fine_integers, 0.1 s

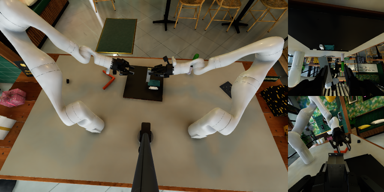R 414 -21 162, -5 98 -16, 94 -1 -34, 35. L 445 128 131, 4 -88 -47, 100 6 -2, 41. Camera -97 3 805, 45 2 -89, 5 -100 0
41440,-2078,16181,-14596,-10779,-8448,3509,44488,12785,13149,14942,16103,-9265,4124

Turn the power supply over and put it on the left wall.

42580,-2131,15429,-15733,-11948,-7936,2528,46909,16575,12200,17215,16079,-6509,4125
